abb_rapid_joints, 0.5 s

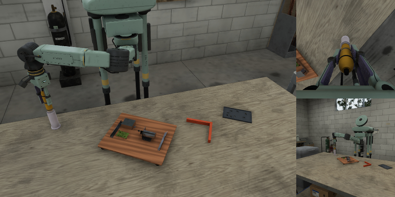R joints 11 108 83 100 71 94 -57, 444 -442 173, -1 0 -100, -83 -56 1, 29. Torso joints 611. Base. Camera 1392 -207 779, -78 22 -58, 28 96 -1
MoveAbsJ [11.1,107.6,82.7,99.7,70.6,93.7,-57.1], vmax, fine, tool0;
g_MoveTo 28.7;
Set_torso [611.1];
Set_base [0.0,0.0,0.0];

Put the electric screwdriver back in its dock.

MoveAbsJ [11.0,107.4,82.7,99.8,70.7,93.3,-57.0], vmax, fine, tool0;
g_MoveTo 55.9;
